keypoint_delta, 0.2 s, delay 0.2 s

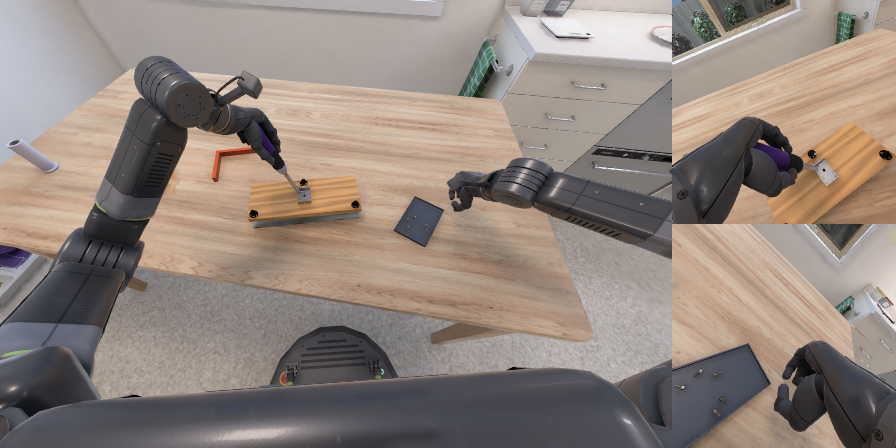R 325 499 383, -1 100 0, 7 0 100, 1, tips 17 36 106, 18 59 108, 7 44 74, -10 40 66, -21 39 60. L -147 358 419, 30 95 -5, -5 -4 -100, 22, tips 16 -27 124, 24 -63 124, 6 -66 124, -10 -42 57, -22 -42 51. Base. Head -3 53. Camera 556, 0 85 53, 100 0 0

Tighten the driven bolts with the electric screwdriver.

R500500501499500494500500503t500500500i500500500m500500500r500500500l500500500 L480497498516495517515493488t502478492i498507497m500509497r500499499l500500500 B500500500
